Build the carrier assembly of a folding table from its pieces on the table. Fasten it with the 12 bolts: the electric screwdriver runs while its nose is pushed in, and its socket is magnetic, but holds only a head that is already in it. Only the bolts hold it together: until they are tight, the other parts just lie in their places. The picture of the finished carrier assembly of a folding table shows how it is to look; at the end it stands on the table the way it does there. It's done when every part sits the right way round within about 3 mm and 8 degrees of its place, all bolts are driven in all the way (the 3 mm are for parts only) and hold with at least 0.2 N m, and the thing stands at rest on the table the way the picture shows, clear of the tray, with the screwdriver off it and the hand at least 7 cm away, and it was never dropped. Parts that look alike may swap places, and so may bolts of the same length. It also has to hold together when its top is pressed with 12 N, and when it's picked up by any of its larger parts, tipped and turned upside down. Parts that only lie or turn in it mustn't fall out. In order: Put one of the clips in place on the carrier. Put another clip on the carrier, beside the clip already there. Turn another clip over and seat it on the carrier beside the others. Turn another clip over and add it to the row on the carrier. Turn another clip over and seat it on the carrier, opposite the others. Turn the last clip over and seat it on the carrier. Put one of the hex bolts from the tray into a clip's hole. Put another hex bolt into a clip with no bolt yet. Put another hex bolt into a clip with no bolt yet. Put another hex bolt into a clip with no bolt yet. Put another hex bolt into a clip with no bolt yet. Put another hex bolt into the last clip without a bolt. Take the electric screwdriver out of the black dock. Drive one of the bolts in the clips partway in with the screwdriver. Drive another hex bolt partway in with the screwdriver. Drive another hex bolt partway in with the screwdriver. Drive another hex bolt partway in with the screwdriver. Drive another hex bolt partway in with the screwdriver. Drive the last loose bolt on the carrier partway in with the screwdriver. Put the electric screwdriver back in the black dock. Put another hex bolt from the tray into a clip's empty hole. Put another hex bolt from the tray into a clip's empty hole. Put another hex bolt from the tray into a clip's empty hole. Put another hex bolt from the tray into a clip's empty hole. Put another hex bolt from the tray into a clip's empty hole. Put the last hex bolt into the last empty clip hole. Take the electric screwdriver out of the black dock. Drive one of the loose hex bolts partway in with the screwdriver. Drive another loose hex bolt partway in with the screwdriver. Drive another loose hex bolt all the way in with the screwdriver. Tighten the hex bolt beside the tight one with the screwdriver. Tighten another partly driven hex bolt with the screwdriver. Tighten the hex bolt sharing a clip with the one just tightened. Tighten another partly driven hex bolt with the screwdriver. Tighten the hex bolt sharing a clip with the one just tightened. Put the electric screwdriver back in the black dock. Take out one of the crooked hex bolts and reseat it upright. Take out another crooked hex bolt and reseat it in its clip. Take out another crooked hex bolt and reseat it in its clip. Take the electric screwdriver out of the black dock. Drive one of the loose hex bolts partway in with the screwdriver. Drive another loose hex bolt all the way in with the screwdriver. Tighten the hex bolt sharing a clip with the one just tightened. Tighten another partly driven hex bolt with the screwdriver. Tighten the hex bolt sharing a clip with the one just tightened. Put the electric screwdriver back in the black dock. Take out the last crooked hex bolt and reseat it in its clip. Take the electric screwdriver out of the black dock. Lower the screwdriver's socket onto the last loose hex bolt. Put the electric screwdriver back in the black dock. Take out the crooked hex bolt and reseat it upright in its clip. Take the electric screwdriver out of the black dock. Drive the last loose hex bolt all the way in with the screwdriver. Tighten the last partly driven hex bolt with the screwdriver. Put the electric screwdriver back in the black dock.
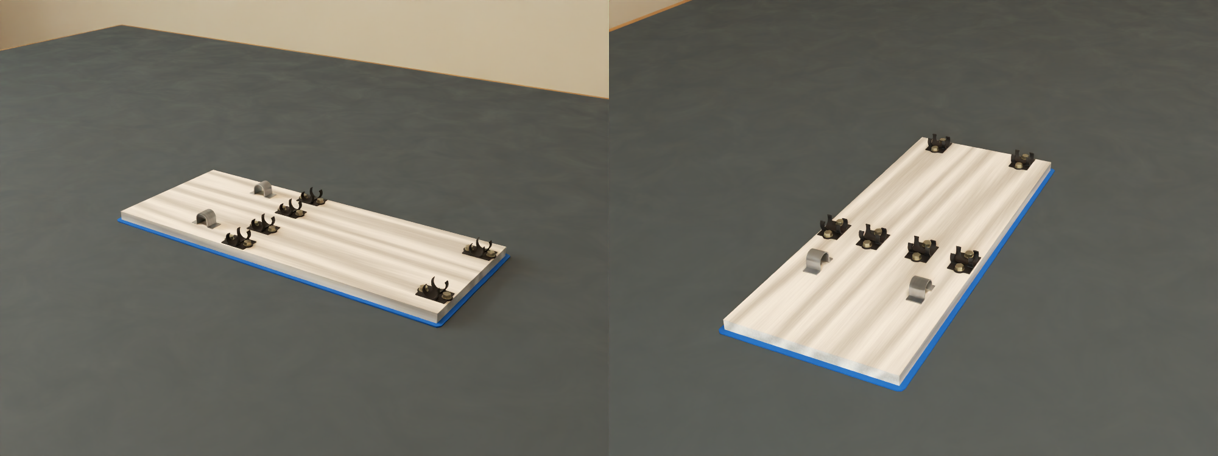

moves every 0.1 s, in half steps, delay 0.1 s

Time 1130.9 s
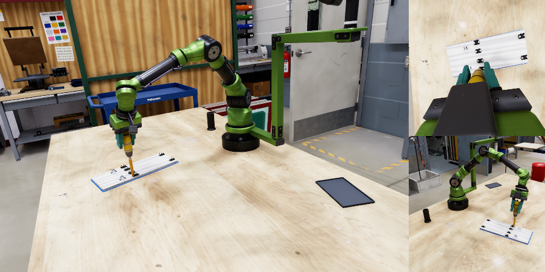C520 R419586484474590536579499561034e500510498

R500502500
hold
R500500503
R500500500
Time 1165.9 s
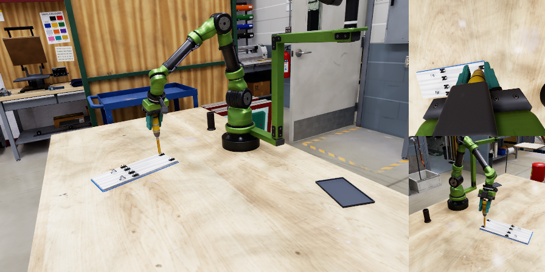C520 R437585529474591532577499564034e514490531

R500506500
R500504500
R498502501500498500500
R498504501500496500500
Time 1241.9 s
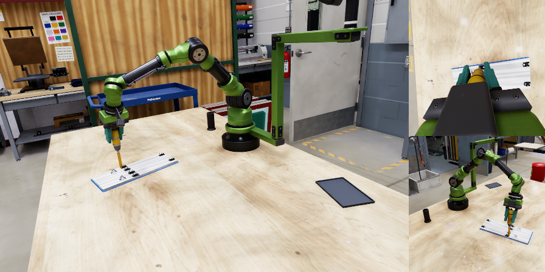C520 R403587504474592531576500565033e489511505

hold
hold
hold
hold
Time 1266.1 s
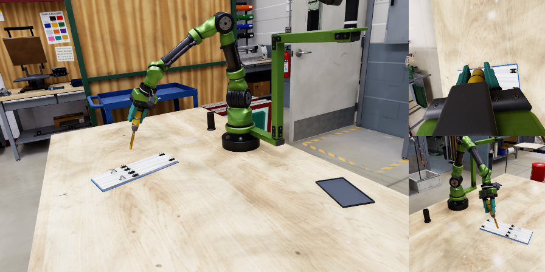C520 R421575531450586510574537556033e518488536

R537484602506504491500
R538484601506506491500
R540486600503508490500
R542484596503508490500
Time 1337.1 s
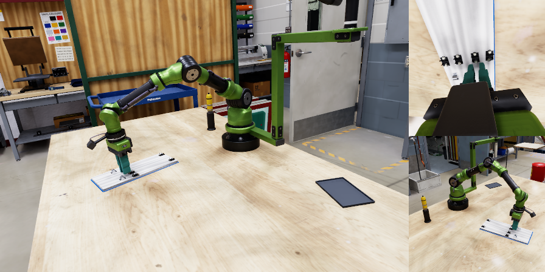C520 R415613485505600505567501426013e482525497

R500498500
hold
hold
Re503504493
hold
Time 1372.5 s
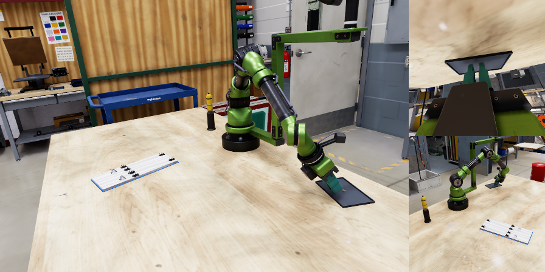C520 R586613431557582511480500598013e531519482

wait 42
R501500502500500497500
R504498502503500490500
R508498501504500482500
R512498503504500475500
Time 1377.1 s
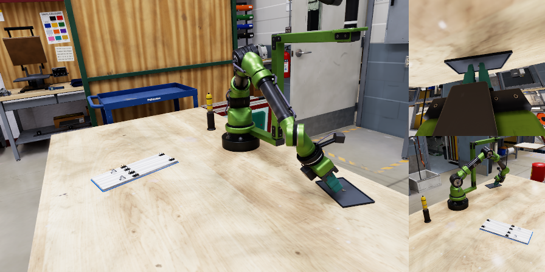C520 R587613431560579512480500598013e528520480

R514498505506500471500
R515498507508500467500
R515498504507500465500
R515498504505500466500
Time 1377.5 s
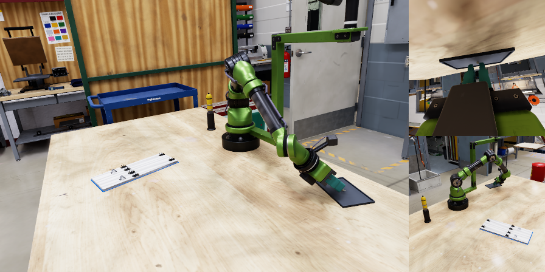C520 R590613432576563516480500598013e519528477

R515498504505500466500
R515498504507502468500
R514498505506502471500
R510500503505500479500
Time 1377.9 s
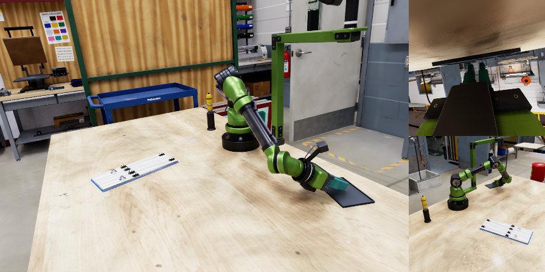C520 R593612433589542517481500598013e512538474

R507502503502500486500
R503504500501500492500
R501506502
R500508500
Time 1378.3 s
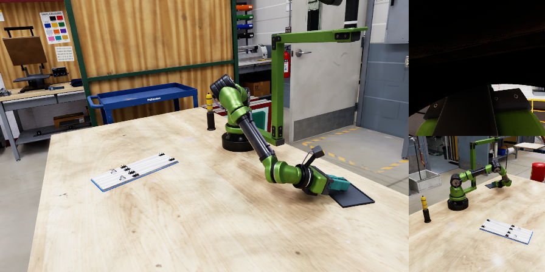C520 R594613433593533518481500598013e511542472

R500510500
R500508500
hold
hold
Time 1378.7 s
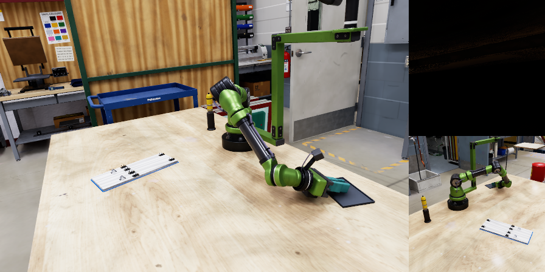C520 R594614433593533518481500598013e511543472

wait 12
R500500500500500500487
hold
hold
hold
hold
hold
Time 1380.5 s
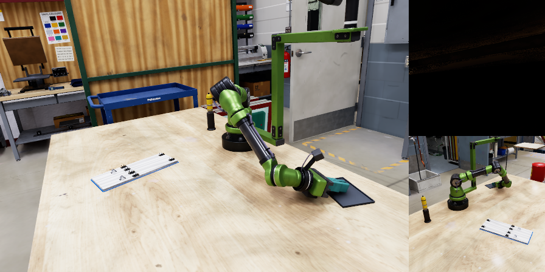C520 R594614433593533518481500598006e511543472

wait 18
R500496500
R500488500
R497476500
R494466499500502503500
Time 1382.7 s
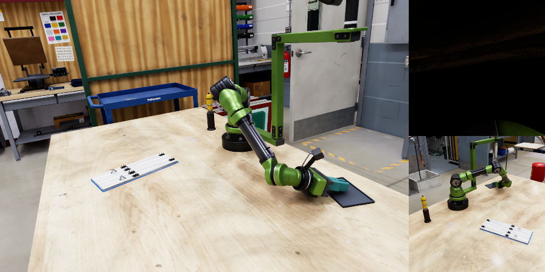C520 R594613433593533518481500598006e511541473

R478470496499510506500
R456482494499520508500e478450528
R428492493499530513500
R407496491501538519500
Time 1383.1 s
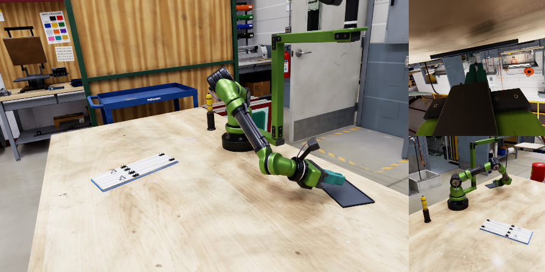C520 R588607433592538508491500600006e506530479

R396500489502542523500
R394500490502544523500
R394498490504546522500
R393500491506546523500
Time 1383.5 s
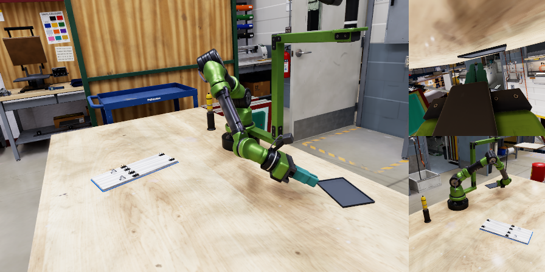C520 R565607430583552480523500597006e500517491

R394500493511546522500
R394498497511546522500
R396498499511546519500
R397500501513546518500
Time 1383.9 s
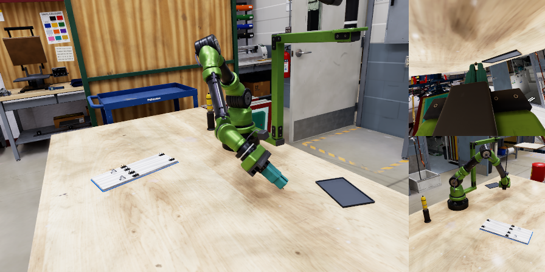C520 R542607429563566459555500584006e501506502

R396500503516546518500
R395500509517546517500
R397500511518546514500
R399500514519546513500
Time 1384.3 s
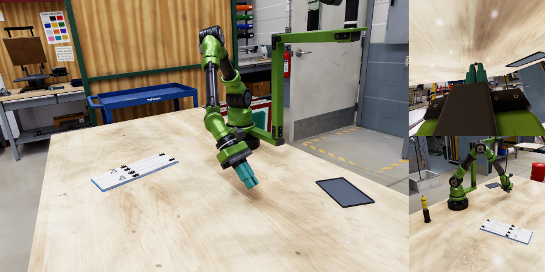C520 R520607431538578450580500560006e506500508

R397500518521546512500
R398498522521546509500
R397500525521546509500
R399500528523548508500
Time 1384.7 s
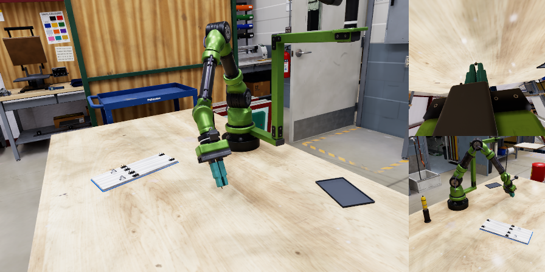C520 R498606435515587454595499530006e512498508

R400502533522548504500
R401502537523548501500
R402502541524546500500
R402502546524546500500
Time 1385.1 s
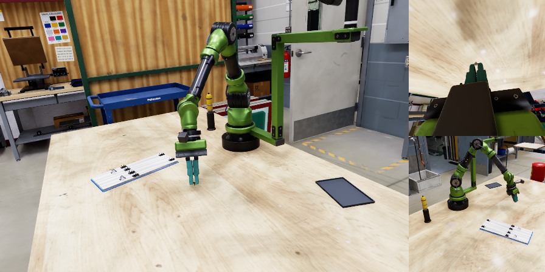C520 R476607442499594467600500495006e515500503

R400502550522546496500
R400502553521548495500
R401500554523548494500
R404500555521546492500
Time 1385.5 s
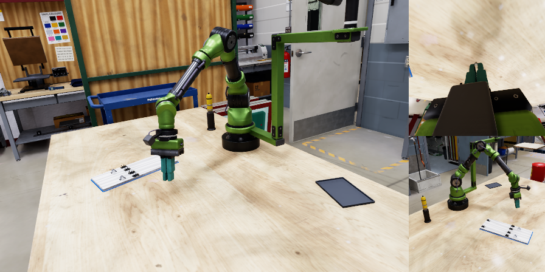C520 R455607453494599485592500461006e511507496

R405502559519546489500
R406502561518546487500
R417502555515540489500
R432502546512532489500
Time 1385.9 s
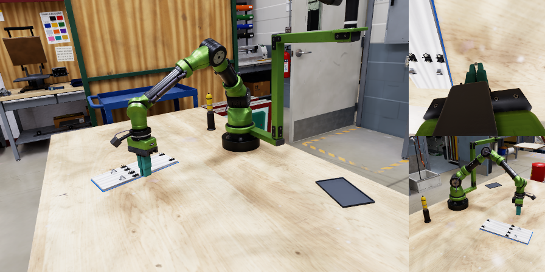C520 R435607465500600501574501433006e498517491

R455508530507522493500
R476516515503512498500
R491516504502504499500
R497514502
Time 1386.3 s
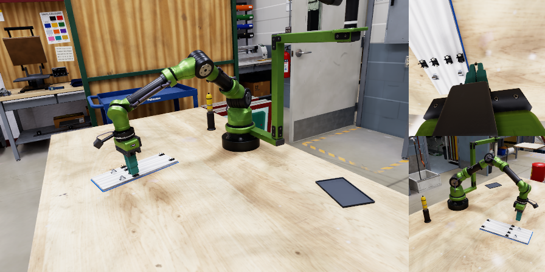C520 R426609471505600505564501423006e492523491

hold
hold
hold
hold
hold
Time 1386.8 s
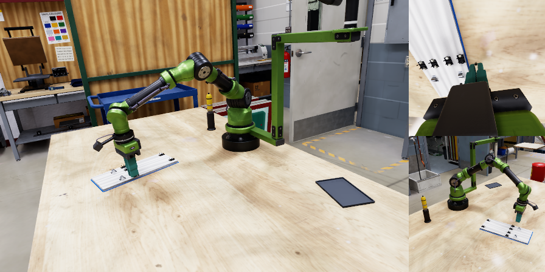C520 R426611471505600505564501423006e491523491

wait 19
R498502501
R495502506
R486502515
R478504524
R477506526
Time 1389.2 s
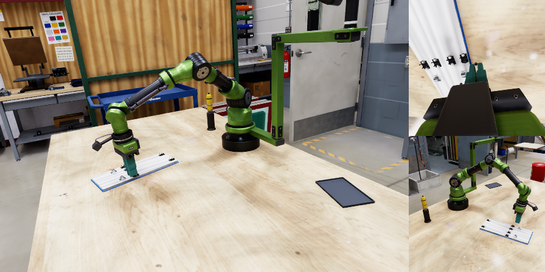C520 R423611474505600505564501423006e489524492

R479506525
R486504518500498500500
R493506510
R497510502
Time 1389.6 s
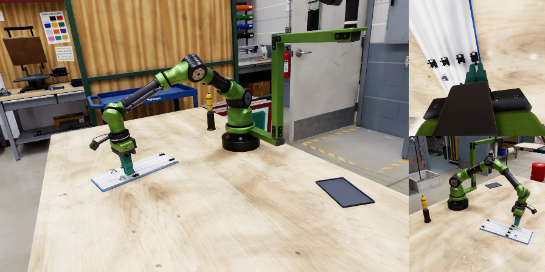C520 R420612478505600505564501424006e487525493

R498512501
R500510500
R500506500
hold
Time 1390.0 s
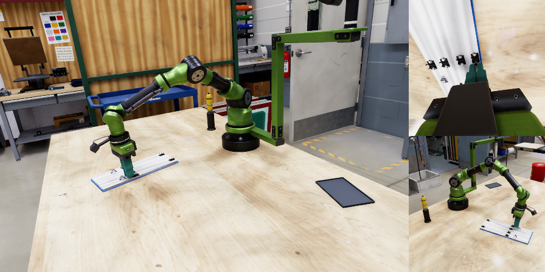C520 R420614478505600506564501424006e486526493

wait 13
R500500500500498500500
R502500499500496500500
R502500499500494500500
R502500499500494500500
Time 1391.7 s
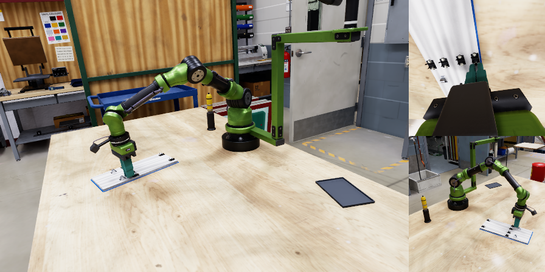C520 R420614478505600506566501425006e486526493

R500502500500496500500
R500504500
R500504500
R500504500
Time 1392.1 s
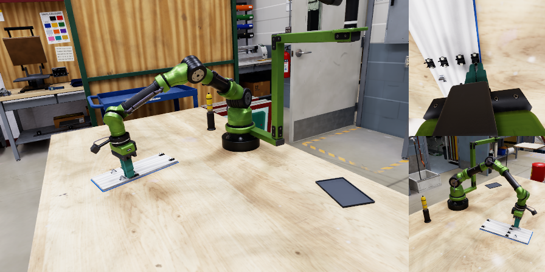C520 R420615478505600506568501427006e486526493

hold
R500502500
hold
hold
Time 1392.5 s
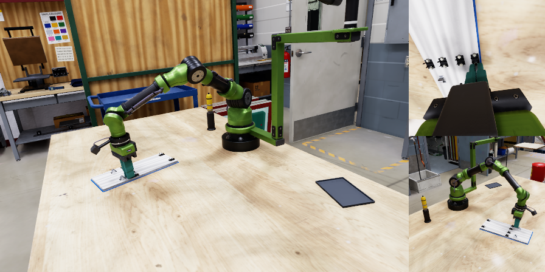C520 R420615478505600506568501427006e486526493

hold
hold
hold
hold
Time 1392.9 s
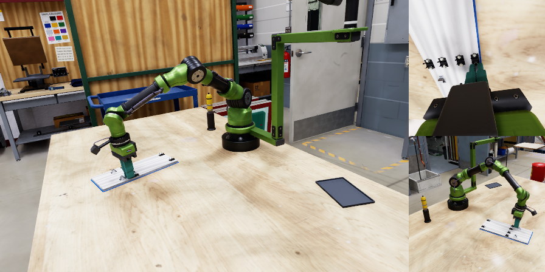C520 R420615478505600506568501426006e486526493

hold
hold
hold
hold
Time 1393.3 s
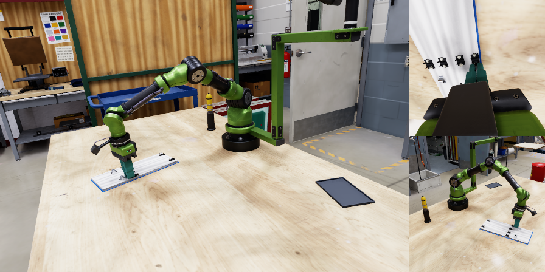C520 R420615478505600506568501426006e486526493

hold
R500500500500502500500
R500500500500504500500
R501500502500506500500
R500500503500506500500
R498502501
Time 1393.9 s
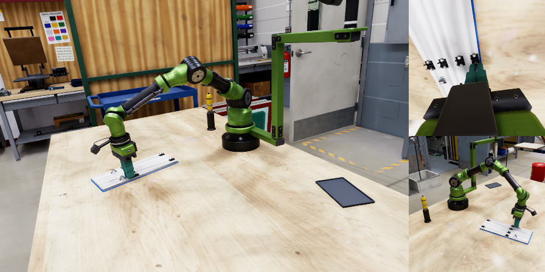C520 R420615478505600505565501424006e486526493

R500504500
R500504500
R500504500
hold
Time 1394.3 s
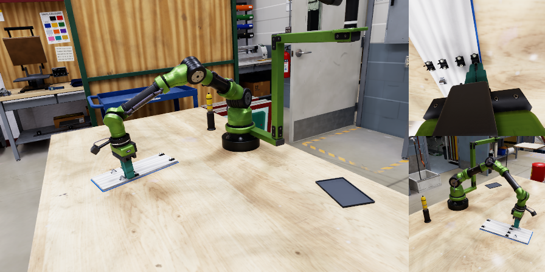C520 R420616478505600506565501424006e486527493

hold
hold
hold
hold
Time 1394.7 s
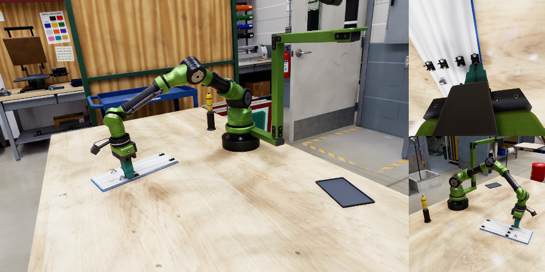C520 R420616478505600506565501424006e486527493

hold
hold
hold
hold
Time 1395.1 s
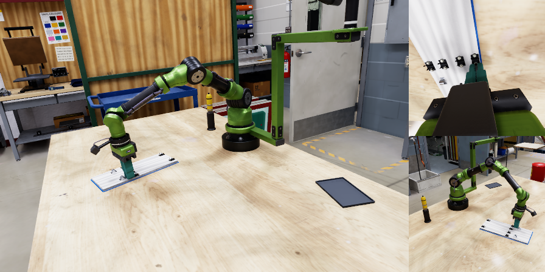C520 R420616478505600506565501424006e486527493

R502502499500500500514
R502502499500500500507
hold
R500500500
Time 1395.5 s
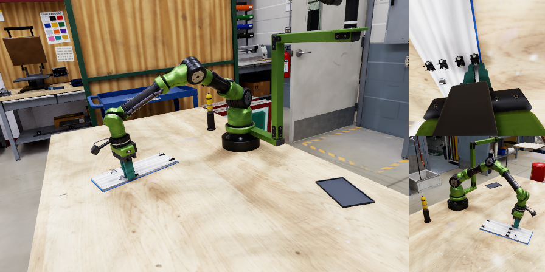C520 R420616478505600506565501424020e486527492

hold
hold
hold
R500498500
R500494500
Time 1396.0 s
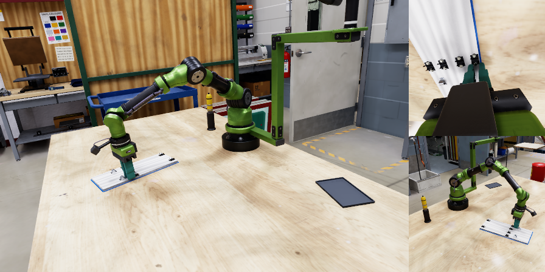C520 R420616478505600506565501424013e486527492

R500488500
R499484498
R499486498
R499490498
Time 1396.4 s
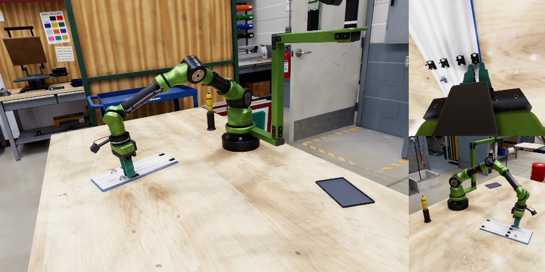C520 R420614478505600506565501424013e487526493

hold
R500498500
hold
hold
hold
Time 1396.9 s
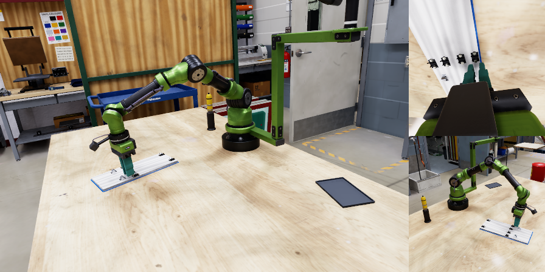C520 R420613478505600506565501424013e487525493

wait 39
R500496500
R500490500
R500482500
R504474502
R514476509
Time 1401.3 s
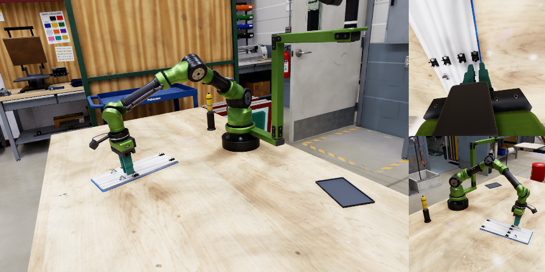C520 R420610478505600506565501424013e488523494

R534486523498500501500
R555496535
R572498544497502502500
R582500552497502502505
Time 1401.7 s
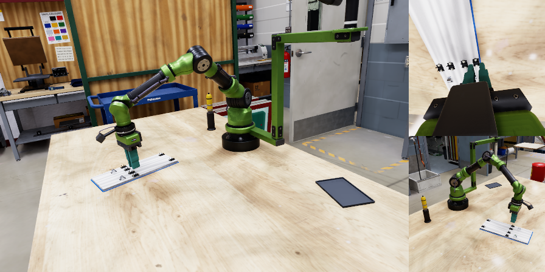C520 R429607484504600505565501424013e496513497

R587500556497500502500
R588500557497500502500
R588498557497502502500
R580498553
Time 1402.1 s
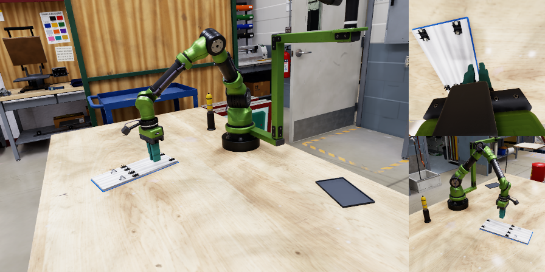C520 R447607496501600501564500423016e509501506

R568500542498500501500
R549506531
R530514518
R513516508
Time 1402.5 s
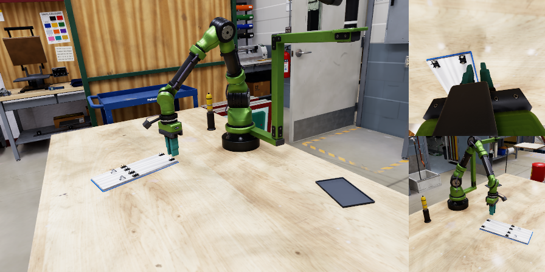C520 R460608504500600500564500423018e515495513

R504516502
R500512500
hold
hold
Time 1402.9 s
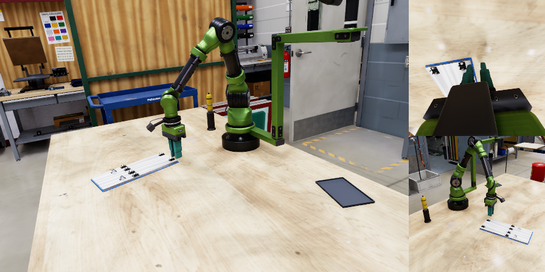C520 R461611504500600500564500423018e514496511

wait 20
R498500501
R495500504
R486502505
R474504509
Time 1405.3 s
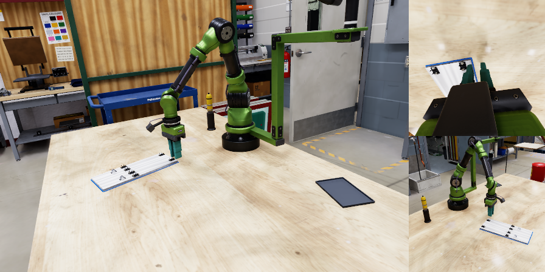C520 R460611505500600500564500423018e513497511

R465506513
R462508515
R466508515
R477506512
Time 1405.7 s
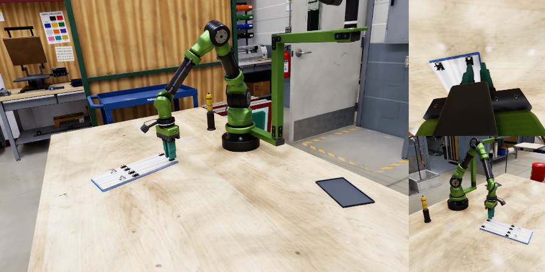C520 R453612508501600500564500423018e507499509

R486504505
R496508501
R500510500
R500508500
